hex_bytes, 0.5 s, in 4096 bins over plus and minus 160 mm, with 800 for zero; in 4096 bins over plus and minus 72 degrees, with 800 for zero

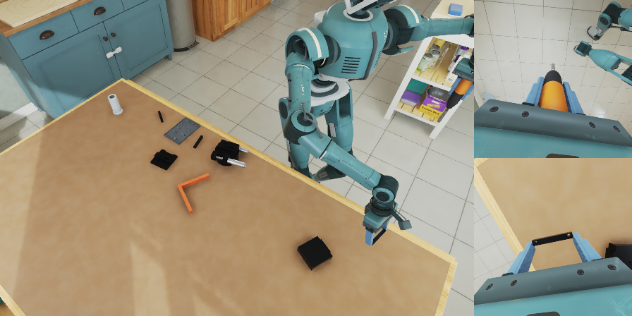R 462 933 447, 16 97 -20, -77 0 -64, 74. L 825 725 908, 0 100 0, -70 0 71, 36. Base. Camera 1019, 0 77 64, 100 0 0

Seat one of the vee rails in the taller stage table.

80F7AB7358007F781069F800800800800800800C43800800800
